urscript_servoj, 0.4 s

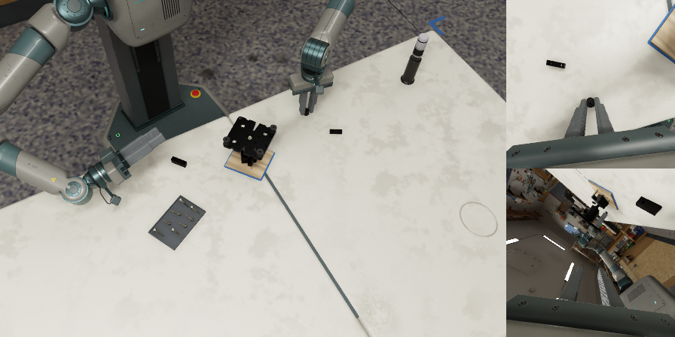R joints 49 71 -66 104 2 62 -139, 503 -236 955, 0 98 17, -87 8 -49, 36. L joints 83 48 -88 109 -96 89 -137, 574 257 783, 0 1 -100, -32 -95 0, 19. Torso joints 576. Base. Camera 1322 -527 2128, -42 32 -85, 59 81 1
servoj([0.8520, 1.2381, -1.1521, 1.8102, 0.0349, 1.0836, -2.4331]) # right
rq_move(184) # right
servoj([1.4498, 0.8337, -1.5349, 1.8990, -1.6689, 1.5476, -2.3988]) # left
rq_move(218) # left
set_torso([0.576])
set_base([0.000, 0.000, 0.0000])

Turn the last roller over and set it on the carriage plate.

servoj([0.9206, 1.1367, -1.1684, 1.8232, -0.0519, 1.0353, -2.3349]) # right
servoj([1.4898, 0.8603, -1.4821, 1.9359, -1.6055, 1.5549, -2.3830]) # left
rq_move(240) # left
set_base([0.000, 0.000, -0.0003])
